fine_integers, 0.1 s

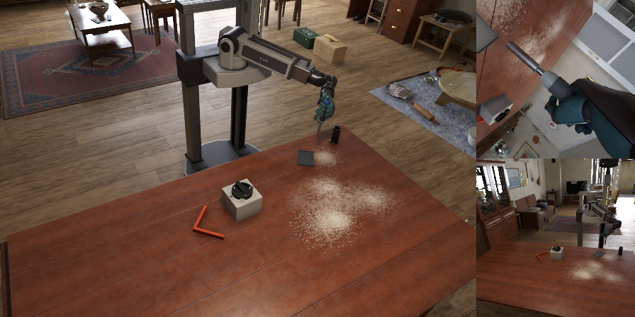R 630 121 1025, 16 -98 -10, 96 18 -23, 0, tips 35 65 102, 19 34 78, 5 29 74, -8 26 68, -20 28 65. Base. Camera 1615 -844 1919, -65 38 -66, 47 88 3
63049,12081,102478,10142,15181,-12058,0,3513,6509,10235,1907,3389,7766,530,2908,7417,-828,2552,6804,-1981,2798,6486,0,0,0

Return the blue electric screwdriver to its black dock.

61828,17391,102474,10110,15138,-11934,0,3399,6654,10056,1923,3317,7616,516,2891,7441,-828,2652,6804,-1786,2919,5109,-8,2,0
